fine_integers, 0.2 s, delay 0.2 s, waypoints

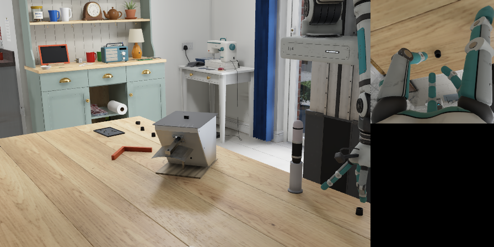R 350 417 70, 0 0 -100, -94 -34 0, 44, tips 0 -30 147, 107 -35 134, 18 24 146, -18 24 147, -113 -36 129. Base. Camera 1404 1085 571, -54 -80 -24, -83 56 -2
34956,41720,6960,25758,-17982,26,4374,0,-2990,14681,10702,-3493,13440,1753,2446,14649,-1753,2387,14652,-11273,-3633,12938,0,0,0

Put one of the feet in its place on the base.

34843,41554,6360,25746,-18020,33,4107,0,-2895,14681,11302,-3693,12940,1732,2320,14649,-1711,2335,14648,-11267,-3623,12945,-3,-19,0
